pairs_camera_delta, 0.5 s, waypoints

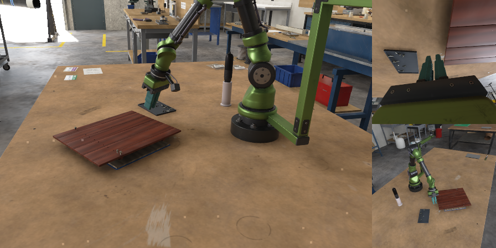R -133 -72 1142, -31 77 56, -56 32 -76, 11. Camera 459, 2 -92 -40

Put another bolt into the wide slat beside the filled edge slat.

position x=+7 y=-29 z=+87 rotation rx=+9.8 ry=+39.6 rz=+24.3
